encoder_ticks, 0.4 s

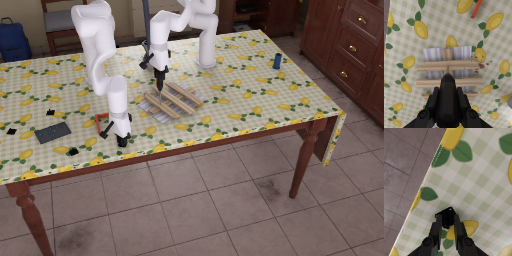R joints 10 36 -7 101 5 44 61, 639 -290 794, 0 -1 -100, -87 -50 1, 22. L joints 37 12 10 105 -2 62 -20, 430 -53 970, 0 -1 -100, -93 -38 0, 31. Camera 1942 -414 1961, -72 25 -65, 31 95 3
2159,2456,1974,3194,2106,2548,2740,22,2465,2187,2162,3244,2025,2753,1817,31

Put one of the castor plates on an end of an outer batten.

2159,2457,1974,3193,2106,2549,2740,0,2465,2187,2162,3245,2024,2751,1817,0
